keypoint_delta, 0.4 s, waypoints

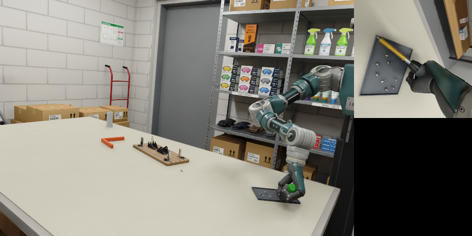R 369 399 850, -68 73 5, 64 63 -44, 0, tips 35 64 103, 20 38 67, 5 36 67, -9 33 63, -22 32 60. Base. Camera 420, 2 18 98, 100 -9 0

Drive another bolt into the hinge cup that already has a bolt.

R510510491473453535465459535t499501499i501509489m500508493r498511492l500508489 B500500500
